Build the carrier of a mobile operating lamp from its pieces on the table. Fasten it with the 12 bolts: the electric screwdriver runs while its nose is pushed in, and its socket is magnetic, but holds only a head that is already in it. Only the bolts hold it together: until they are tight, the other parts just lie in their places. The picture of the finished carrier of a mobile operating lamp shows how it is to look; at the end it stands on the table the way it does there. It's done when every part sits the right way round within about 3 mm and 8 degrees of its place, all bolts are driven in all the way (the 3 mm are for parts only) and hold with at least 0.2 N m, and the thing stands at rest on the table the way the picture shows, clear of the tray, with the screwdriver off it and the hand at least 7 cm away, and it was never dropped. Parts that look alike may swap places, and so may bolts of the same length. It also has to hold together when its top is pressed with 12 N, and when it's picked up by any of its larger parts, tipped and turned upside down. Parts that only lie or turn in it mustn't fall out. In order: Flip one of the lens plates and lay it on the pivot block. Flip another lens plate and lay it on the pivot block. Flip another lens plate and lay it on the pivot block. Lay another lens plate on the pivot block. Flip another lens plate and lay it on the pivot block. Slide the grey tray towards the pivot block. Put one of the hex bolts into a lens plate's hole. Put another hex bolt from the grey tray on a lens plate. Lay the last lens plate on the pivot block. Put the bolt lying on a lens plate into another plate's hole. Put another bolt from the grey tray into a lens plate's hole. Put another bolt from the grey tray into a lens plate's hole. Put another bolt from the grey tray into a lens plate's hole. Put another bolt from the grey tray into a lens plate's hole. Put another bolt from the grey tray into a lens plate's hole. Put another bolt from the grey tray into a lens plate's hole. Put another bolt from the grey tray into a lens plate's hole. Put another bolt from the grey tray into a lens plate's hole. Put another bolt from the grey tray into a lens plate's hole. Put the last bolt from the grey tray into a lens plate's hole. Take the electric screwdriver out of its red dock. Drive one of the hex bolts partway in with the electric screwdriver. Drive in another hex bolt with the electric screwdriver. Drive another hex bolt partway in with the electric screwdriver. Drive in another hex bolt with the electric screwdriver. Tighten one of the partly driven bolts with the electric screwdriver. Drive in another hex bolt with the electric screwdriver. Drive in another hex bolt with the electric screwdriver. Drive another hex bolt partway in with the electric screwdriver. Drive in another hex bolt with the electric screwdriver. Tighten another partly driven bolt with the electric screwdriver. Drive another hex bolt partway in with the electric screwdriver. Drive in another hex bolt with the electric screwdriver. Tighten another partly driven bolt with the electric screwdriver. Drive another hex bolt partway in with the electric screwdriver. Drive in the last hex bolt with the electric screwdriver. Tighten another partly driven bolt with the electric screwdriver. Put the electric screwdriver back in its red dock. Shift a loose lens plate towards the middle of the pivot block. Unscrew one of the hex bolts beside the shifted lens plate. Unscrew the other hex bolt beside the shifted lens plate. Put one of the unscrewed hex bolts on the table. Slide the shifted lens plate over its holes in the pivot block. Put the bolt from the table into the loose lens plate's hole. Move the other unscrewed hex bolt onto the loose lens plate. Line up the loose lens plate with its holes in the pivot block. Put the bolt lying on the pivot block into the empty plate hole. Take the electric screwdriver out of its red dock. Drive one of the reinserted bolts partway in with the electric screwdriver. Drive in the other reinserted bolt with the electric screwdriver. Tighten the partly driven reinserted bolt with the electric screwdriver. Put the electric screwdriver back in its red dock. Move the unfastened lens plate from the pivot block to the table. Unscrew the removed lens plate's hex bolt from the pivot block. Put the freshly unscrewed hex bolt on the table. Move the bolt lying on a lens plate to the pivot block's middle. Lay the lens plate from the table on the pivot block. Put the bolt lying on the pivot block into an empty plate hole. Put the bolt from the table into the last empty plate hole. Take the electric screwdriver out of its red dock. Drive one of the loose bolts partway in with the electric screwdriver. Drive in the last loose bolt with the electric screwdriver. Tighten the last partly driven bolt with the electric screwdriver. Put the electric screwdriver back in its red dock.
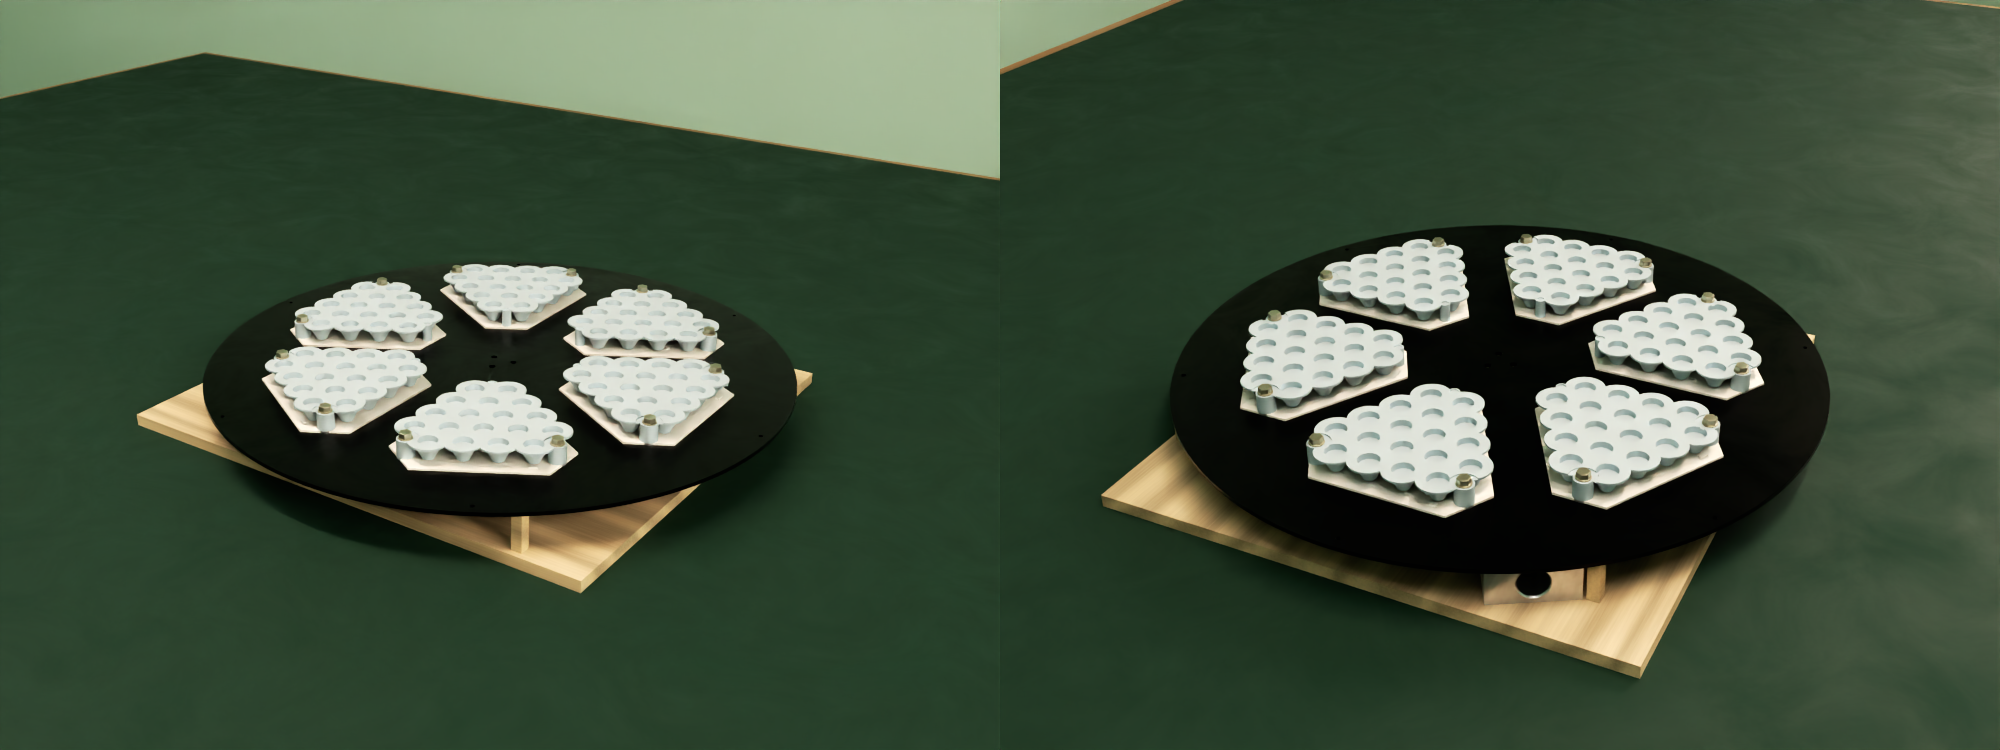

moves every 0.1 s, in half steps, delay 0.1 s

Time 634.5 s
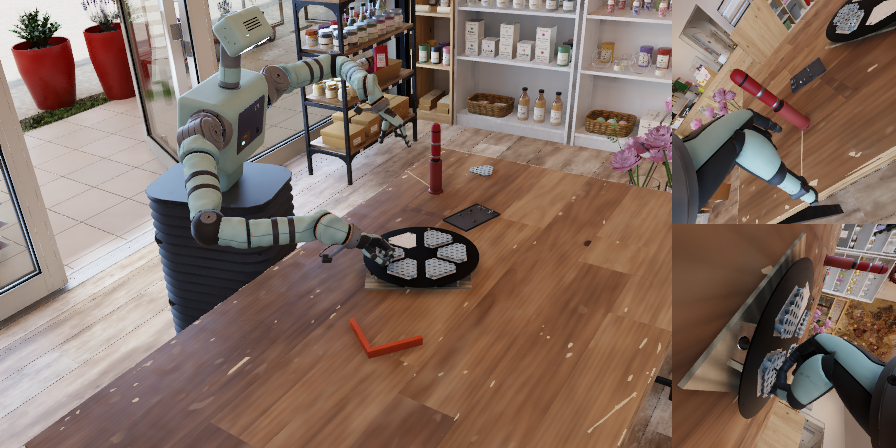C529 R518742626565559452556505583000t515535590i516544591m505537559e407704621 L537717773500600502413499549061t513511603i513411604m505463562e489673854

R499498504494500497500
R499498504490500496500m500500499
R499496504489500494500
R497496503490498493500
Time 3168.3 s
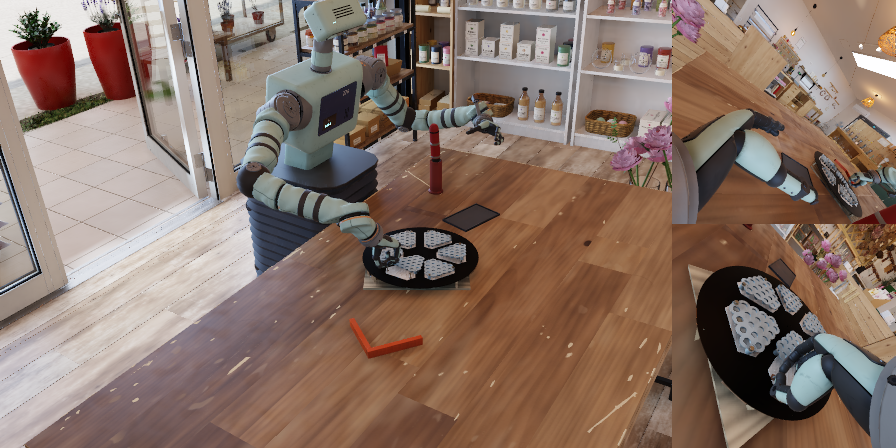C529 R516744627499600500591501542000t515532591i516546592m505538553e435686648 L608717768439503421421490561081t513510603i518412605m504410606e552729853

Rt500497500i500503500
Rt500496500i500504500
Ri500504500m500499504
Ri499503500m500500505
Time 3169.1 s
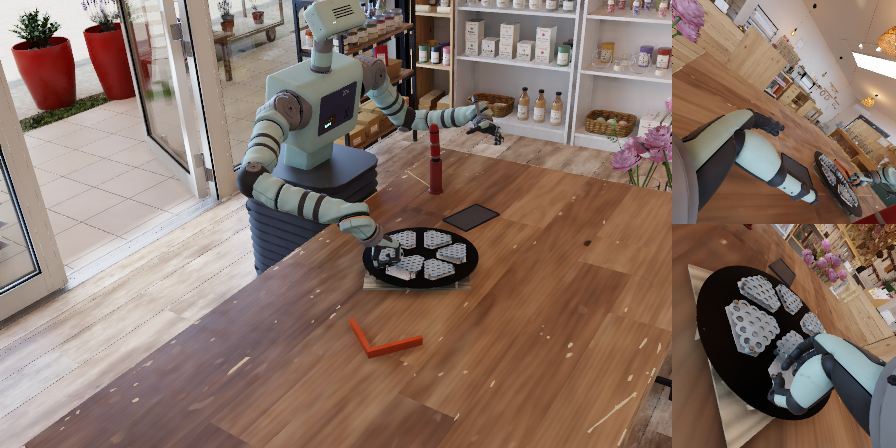C529 R516744627499600500591501542005t515527591i515552592m506537560e435686648 L607717768439503421421490561081t513510603i518412605m504410606e552729853

Rm500500502
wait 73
R499496501500502500500i500499500
R499496501500516500500
R497498500500536500500
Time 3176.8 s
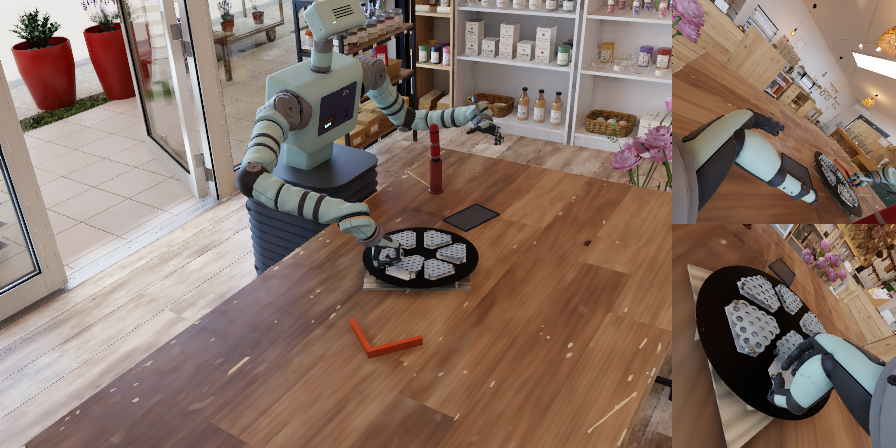C529 R516744627498600500592501539004t515527591i515552592m506537562e434685648 L608717768439503421421490561081t513510603i518412605m504410606e552729853

R496498499499560501500
R497496500499580501500
R497496503499586499500
R497496506500586497500
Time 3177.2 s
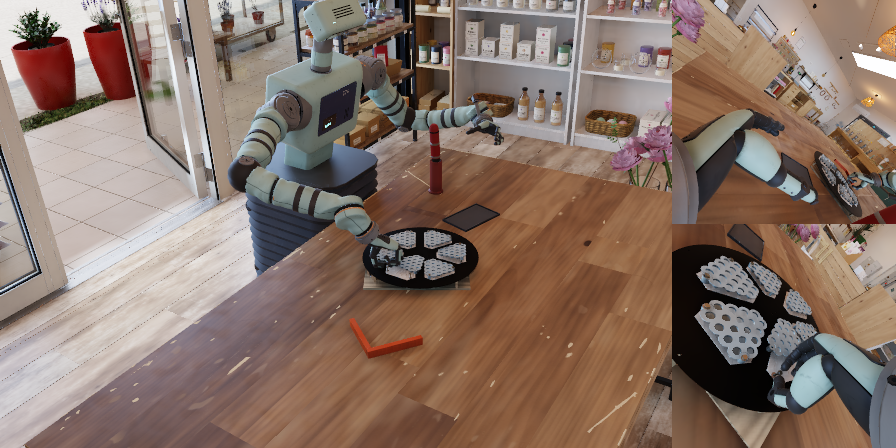C529 R516745628497600500599503490004t515527591i515551592m506537562e428678648 L607717768439503421421490561081t513510603i518412605m504410606e552729853

R499496504501588499500
R499496501500588500500
R500496500497590500500
R500496500497590500500
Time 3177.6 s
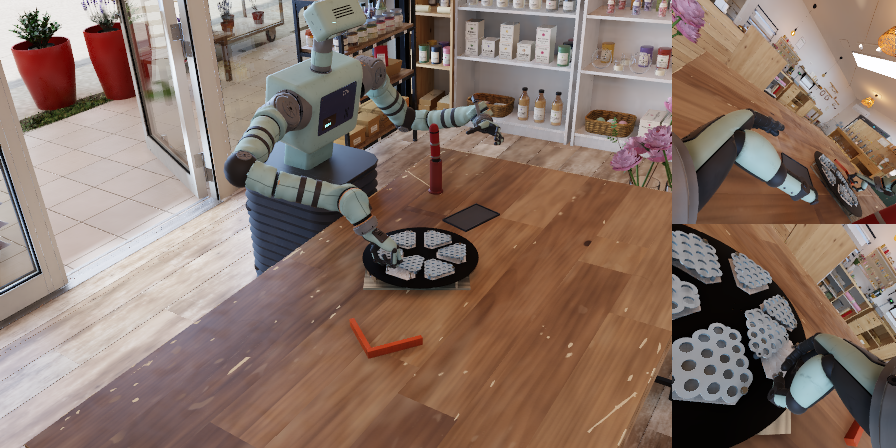C529 R517744629499600503572503431004t515527591i515551592m506537562e430680648 L607717768439503421421490561081t513510603i518412605m504410606e552729853

R501496501497588500500
R500496503499586501500
R499496501499572501500
R499498501499552501500
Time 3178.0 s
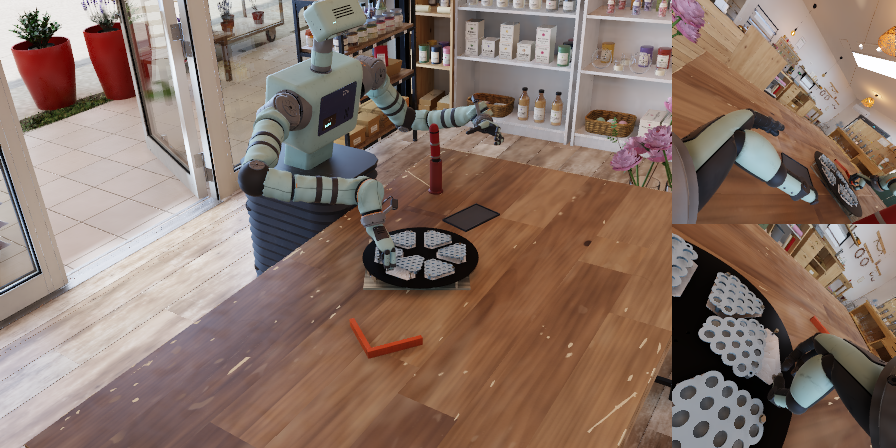C529 R518744628501600502515502401004t515527591i515551592m506537562e440686647 L608717768439503421421490561081t513510603i518412605m504410606e552729853

R497498503500530503500
R499496501
hold
Rt500502500i500497500
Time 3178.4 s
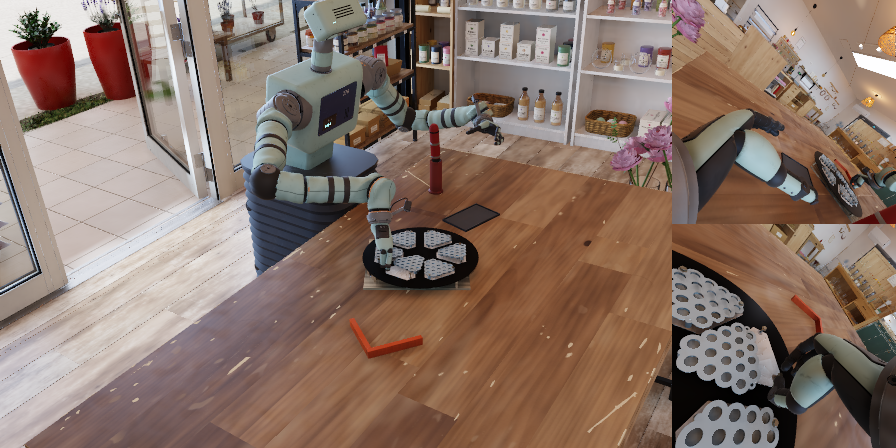C529 R518744628501600502496502400004t515527591i515551592m506537562e443687647 L608717768439503421421490561081t513510603i518412605m504410606e552729854

Rt500505500i501495500
Ri501495500
Rt500504500i501495500
Rt500503500i501495499
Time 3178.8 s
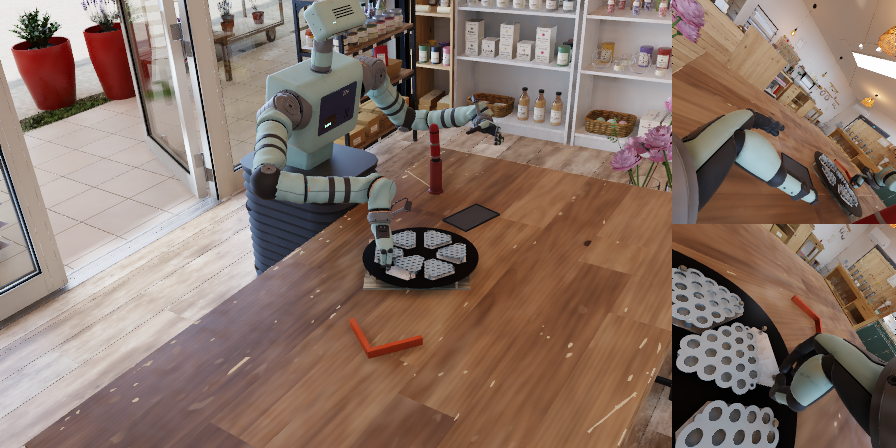C529 R518744628500600502496502400000t515532591i516547592m506537562e443687647 L608717768439503421421490561081t513510603i518412605m504410606e552729853

Rt500503500i500499499
Rt500500499i500498499
Rt500502497i500496497m500500499
Rt501503497i501494497m500500497
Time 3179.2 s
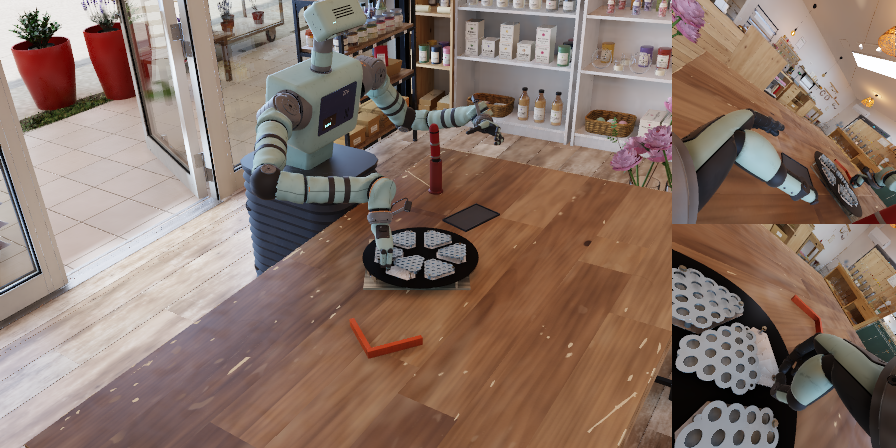C529 R518744628500600502496502400000t515532590i516546592m506537562e443687647 L608717768439503421421490561081t513510603i518412605m504410606e552729853

hold
R497498503500498500500m500500497
R499498504500484500500m500500497
R499496504500466500500
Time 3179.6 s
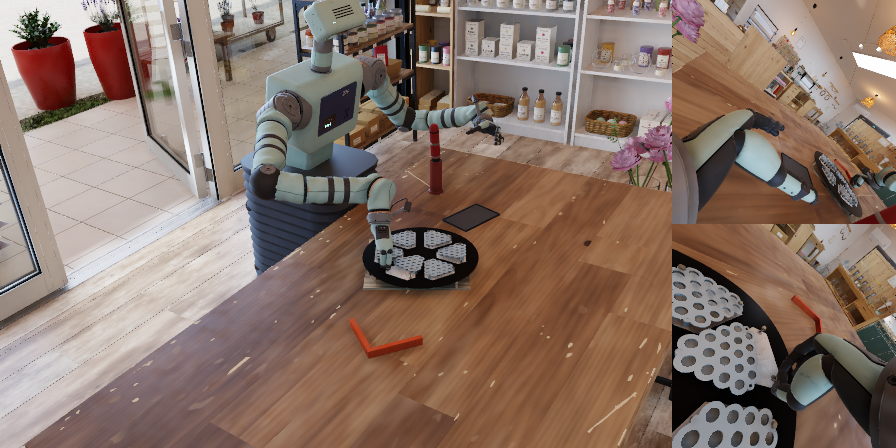C529 R518744628500600502501502400000t515535589i516545592m506537558e442687647 L608717768439503421421490561081t513510603i518412605m504410606e552729853

R499496504500446500500m500500497e463480500
R499496504500428500500
R497498503501420499500t500501500i501495497m500500498
R497498503501418499500m500500498
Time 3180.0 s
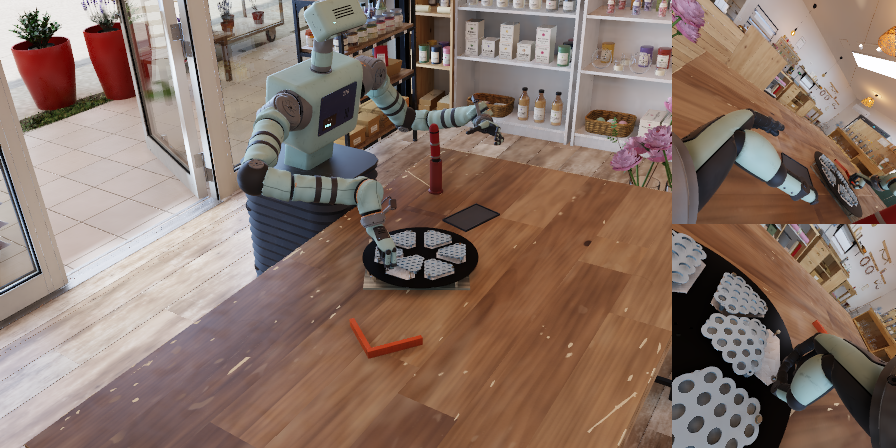C529 R517744628499600502549502413000t515535589i516545592m506537555e433682647 L608717768439503421421490561081t513510603i518412605m504410606e552729854

R497496503500416497500m500500498
R497496503500418497500
R496498501500418500500t500501499i500495497m500501499
R496496499500418500500m500501499
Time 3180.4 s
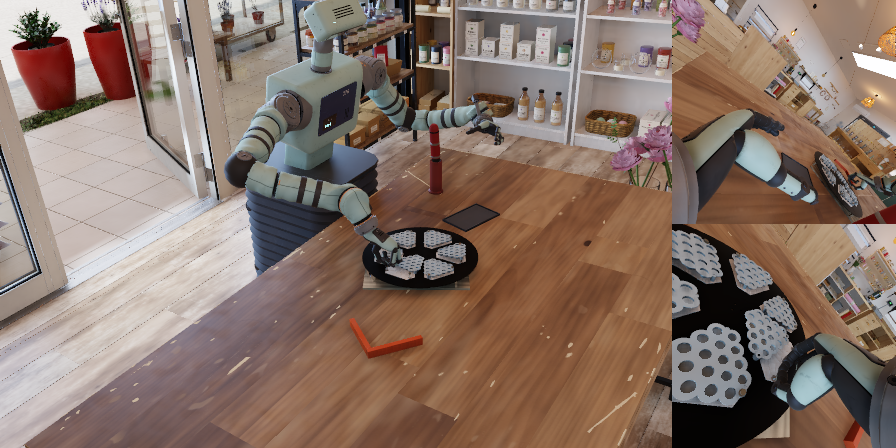C529 R517744629498600501591503458000t515535589i516545592m506537553e428677648 L608717768439503421421490561081t513510603i518412605m504410606e552729854

R497496497500420497500
R499496499500420497500t500501500
R499496501501418499500
R499498501501418499500
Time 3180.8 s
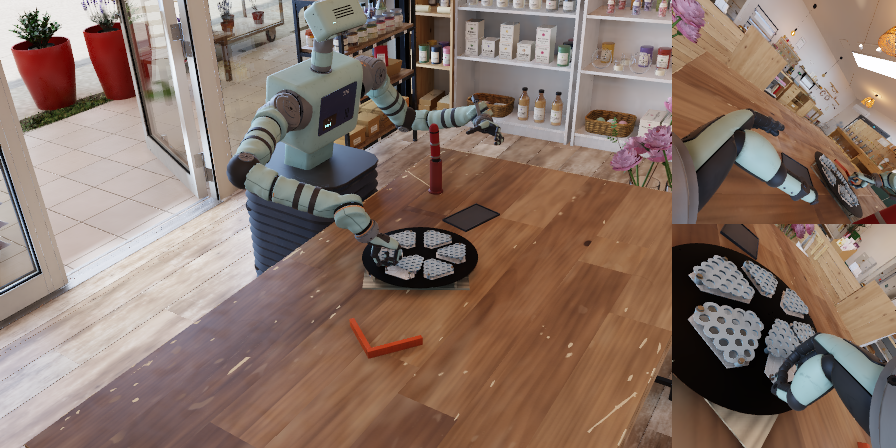C529 R516744628498600500598502518000t515535589i516545592m506538553e431681648 L608717768439503421421490561081t513510603i518412605m504410606e552729854

R499498501501418499500
R497498503500420500500
R496496501500434500500
R497496500500452500500
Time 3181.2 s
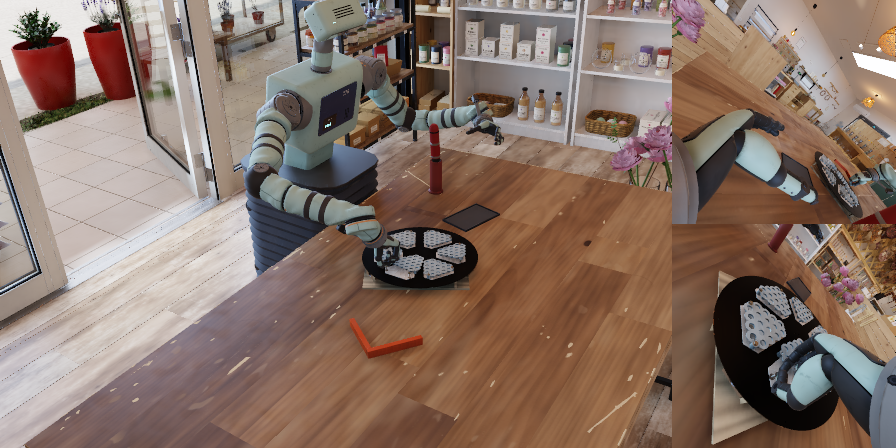C529 R516744627499600499572501569000t515535589i516545592m506538553e442687647 L608717768439503421421490561081t513510603i518412605m504410606e552729854

R496498499499474501500i501494497
hold
hold
R496498499500500500500
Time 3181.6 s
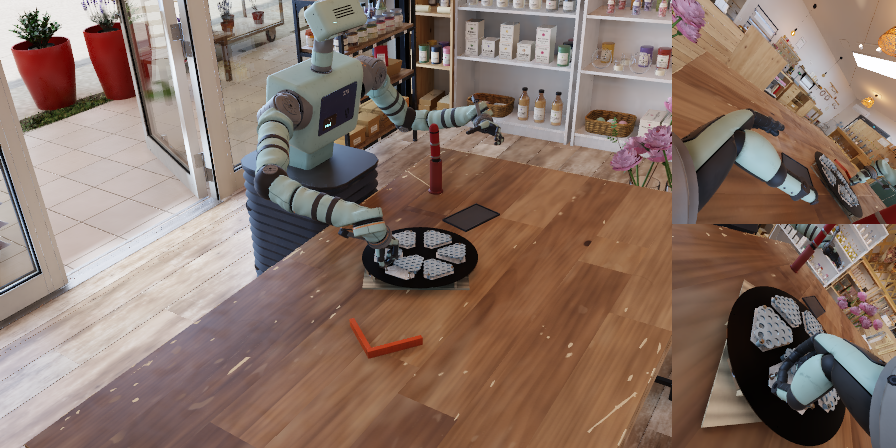C529 R516744627499600499564502577000t515535589i516545592m506538553e446688647 L608717768439503421421490561081t513510603i518412605m504410606e552729854

hold
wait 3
Rt500499500i501496498m500500501
Rt500496501i500501499m500499504
Rt499493501i499506499m500500506
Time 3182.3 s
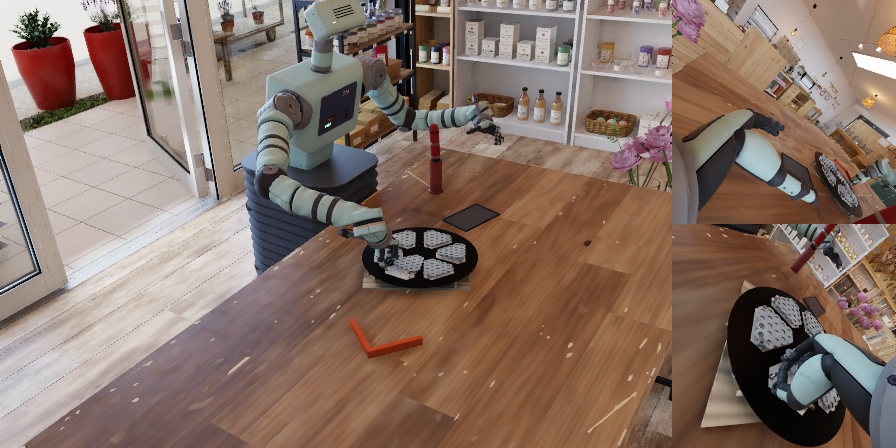C529 R516744627499600499563502578000t515534589i516545592m506537554e446688647 L608717768439503421421490561081t513510603i518412605m504410606e552729854

Ri499506499m500499507
Rt500495501i500505500m500500506
R499496501t500498501i500502500m500499503
Rm500500502
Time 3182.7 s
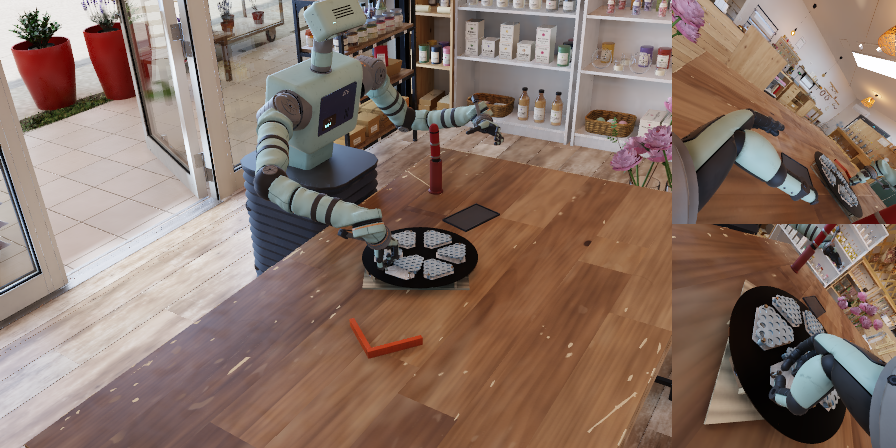C529 R515744627499600499563502577004t515528590i515551591m506537561e446688647 L607717768439503421421490561081t513510603i518412605m504410606e552729853

hold
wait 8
R499496501500502500500
R499496501500514500500
R499498501500532500500
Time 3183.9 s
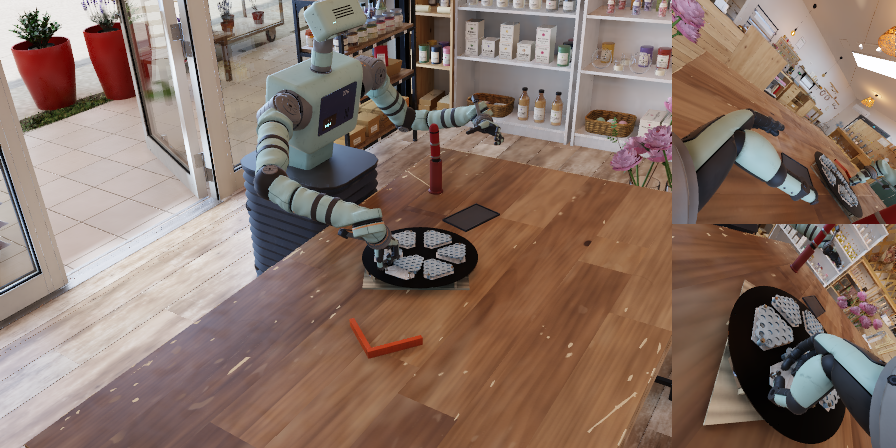C529 R516744627499600499565502576004t515528591i515551591m506537562e444688647 L608717768439503421421490561081t513510603i518412605m504410606e552729854

R497498503500552500500
R499496501500570500500e446476502
R499496501499578499500
R497496500499580499500
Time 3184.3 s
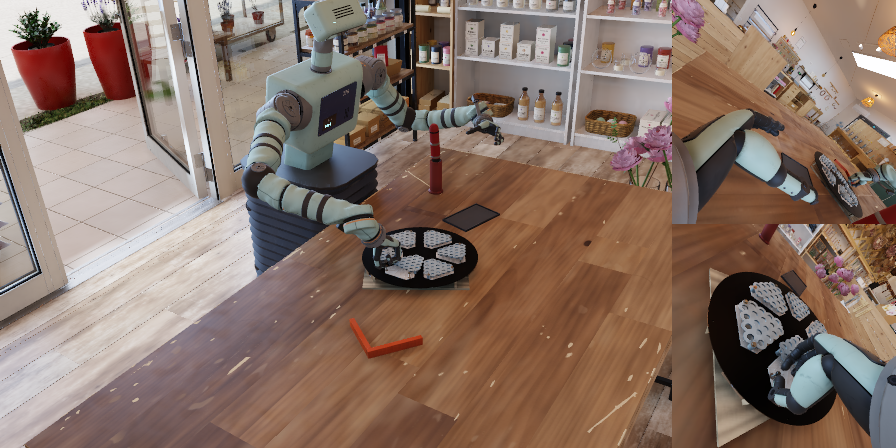C529 R516744627498600500591502540004t515528591i515551591m506537562e434683647 L607717768439503421421490561081t513510603i518412605m504410606e552729854

R496498501500582497500
R497498503500582497500
R499496504500580500500
R499496504500580500500
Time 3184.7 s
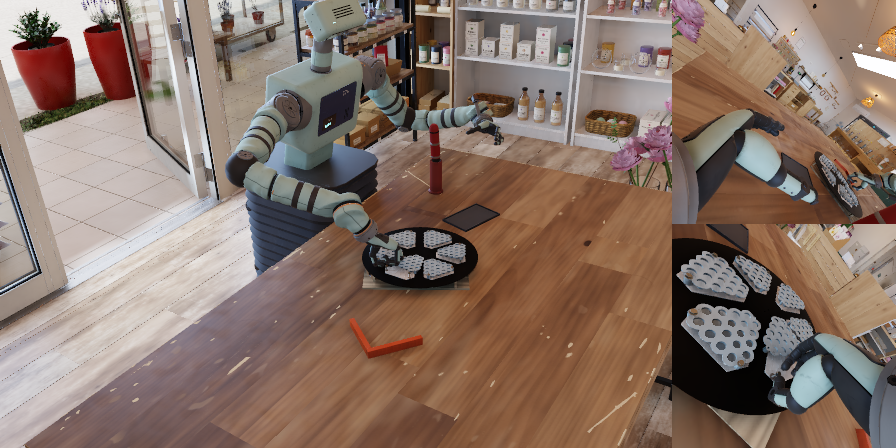C529 R516744628498600501598502479004t515528591i515551591m506537562e428675648 L607717768439503421421490561081t513510603i518412605m504410606e552729853

R499496501499580499500
R499496501499580499500
R500496500499582499500
R500498500500582500500
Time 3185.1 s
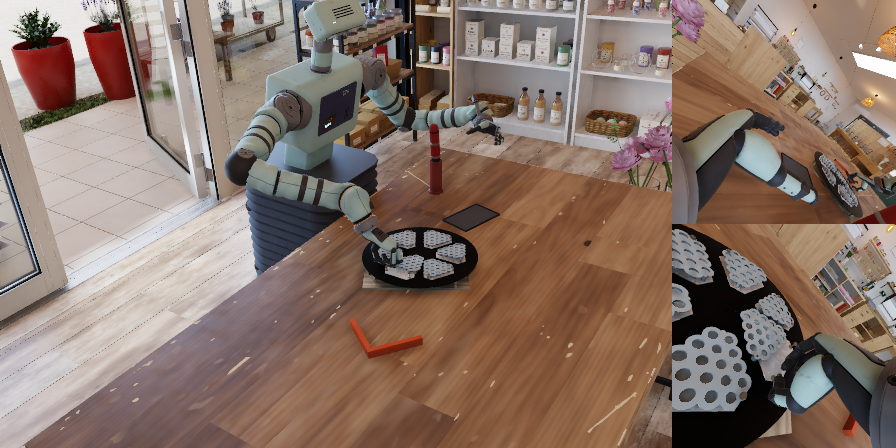C529 R517744629500600502568502427004t515528591i515551591m506537562e431678647 L607717768439503421421490561081t513510603i518412605m504410606e552729853

R497498500499582501500
R499498501499580501500
R500496503499568501500
R499496501500550503500
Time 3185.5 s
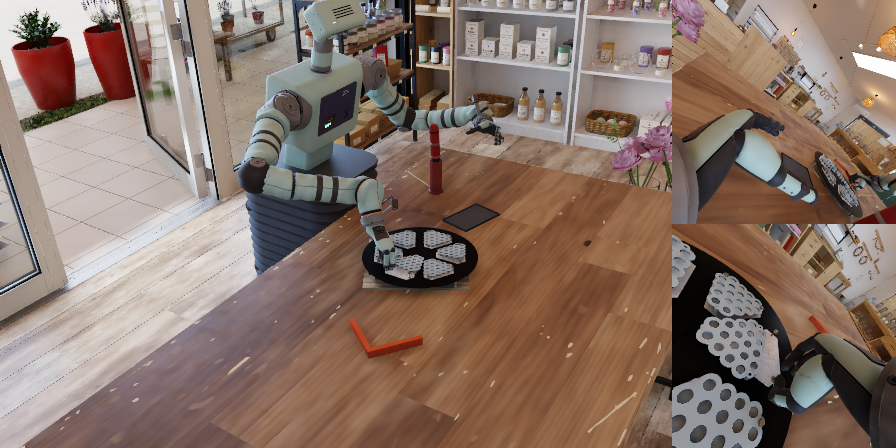C529 R518744628502600502514502401004t515528591i515551591m506537562e440684647 L608717768439503421421490561081t513510603i518412605m504410606e552729853

R499498501500528503500
hold
R497498500499502501500
Rt500502500i500499500
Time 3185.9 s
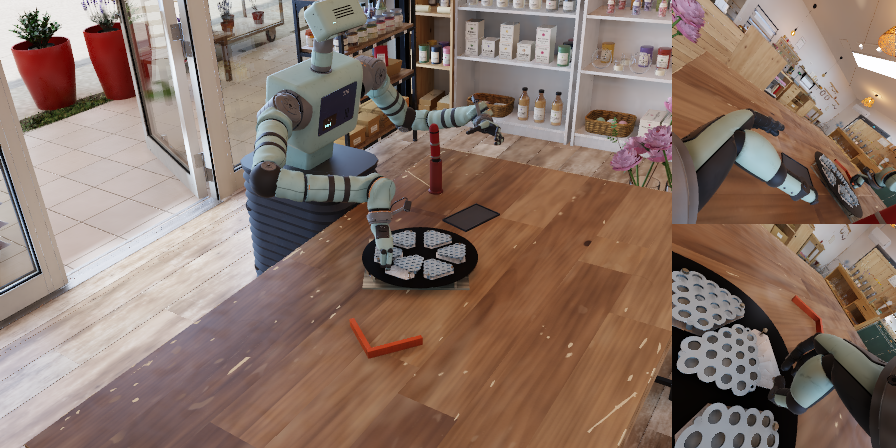C529 R518744628501600501496501400004t515528591i515551591m506537562e443685647 L608717768439503421421490561081t513510603i518412605m504410606e552729854

Rt500505500i500495501
hold
Rt500504500i500495500
Rt500499499i501494499
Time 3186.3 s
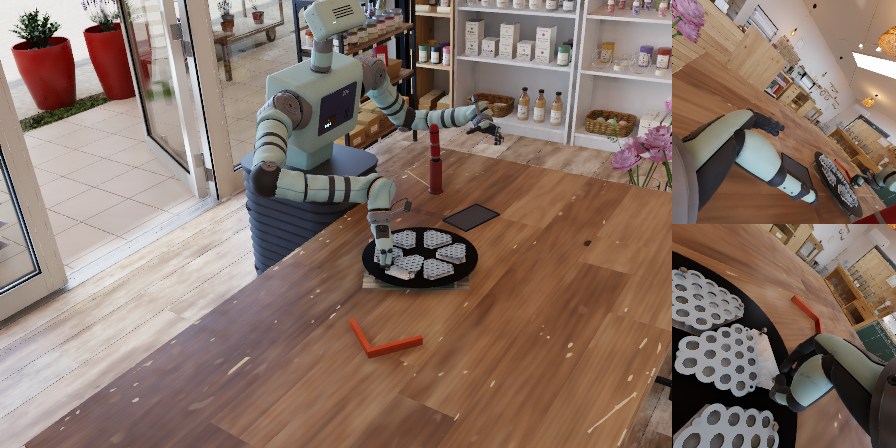C529 R518744628501600501496501400000t515531591i515547592m506537562e443685647 L608717768439503421421490561081t513510603i518412605m504410606e552729854

Rt500500499i500498499
Rt501503498i501497498m500500498
Rt501505497m500500497
Rt501506498i501496498
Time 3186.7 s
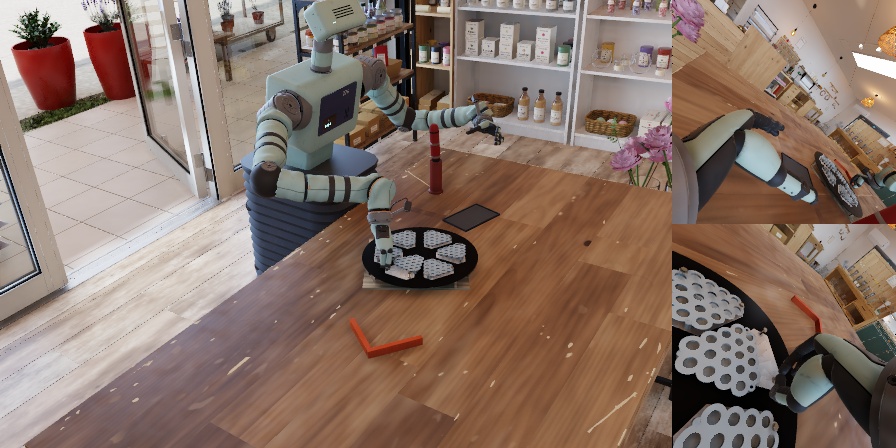C529 R518744628501600501496501400000t515531590i516545592m506537561e443685647 L608717768439503421421490561081t513510603i518412605m504410606e552729854

Rm500500497
Rm500500497
R499498501500486500500
R499498501500468500500m500500497
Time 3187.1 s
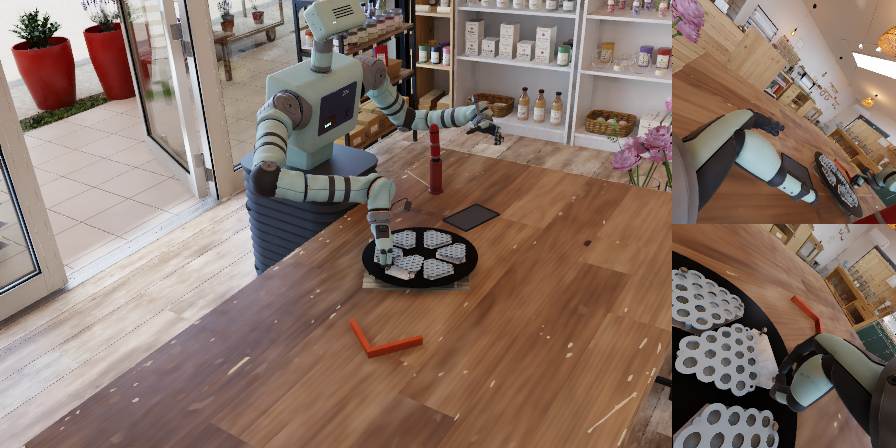C529 R518744628501600501498501400000t515531591i516545592m506537557e442685647 L608717768439503421421490561081t513510603i518412605m504410606e552729854

R497498500500448500500
R497496500500430500500m500500498e455474502
R497496500501422499500m500500498
R497496500501418499500t500505497
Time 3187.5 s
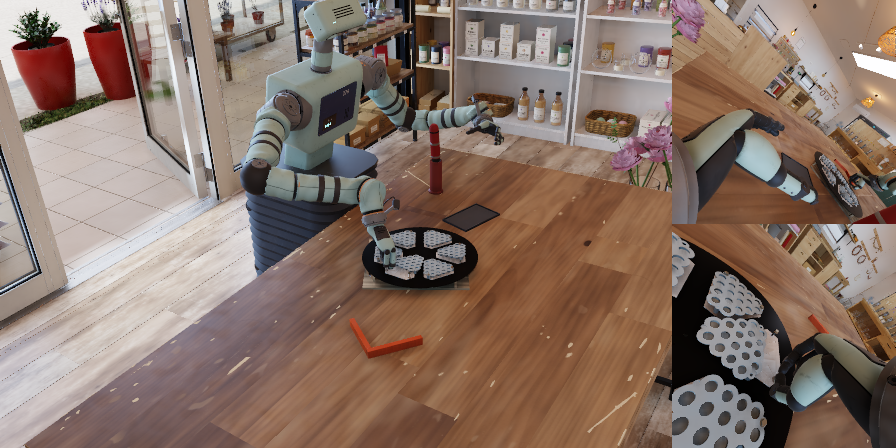C529 R518744629499600501541501409000t515531591i516545592m506537555e433680647 L608717768439503421421490561081t513510603i518412605m504410606e551729853

R499496499501418499500m500501498
R499498499501418499500
R500498500501418499500
R499496499501420499500
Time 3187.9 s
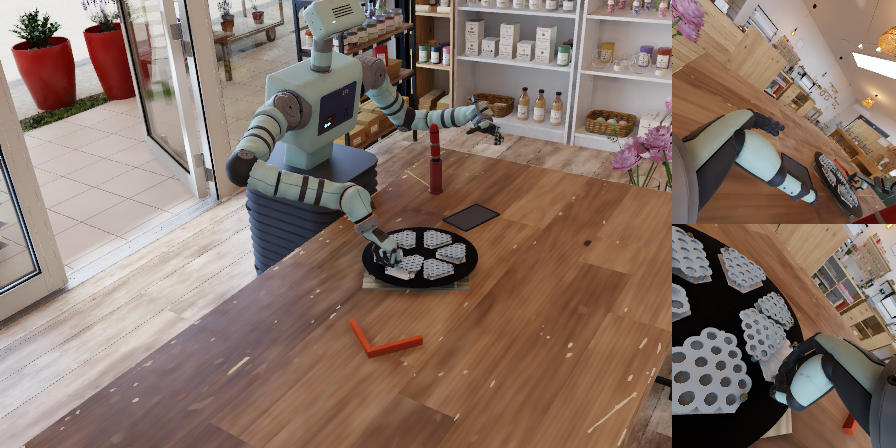C529 R516744629498600501587503450000t515531591i516545592m506538553e428676648 L607717768439503421421490561081t513510603i518412605m504410606e552729853

R499496499500420497500
R500496500500420497500
R500496500501420499500
R500496500500418500500
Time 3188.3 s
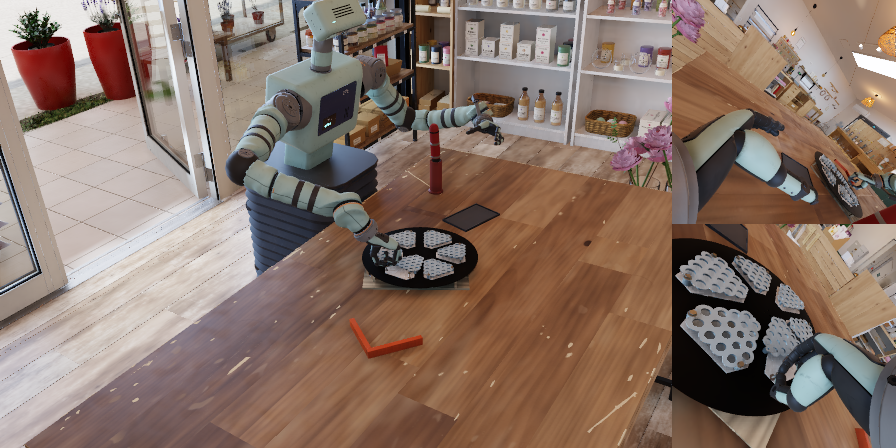C529 R516744628498600500600502509000t514532590i516545592m506538553e431679647 L608717768439503421421490561081t513510603i518412605m504410606e552729853

R500498503500418500500t501504498
R500498503500420500500t501503499i501495497
R497496500500434500500
R497498500500514500500
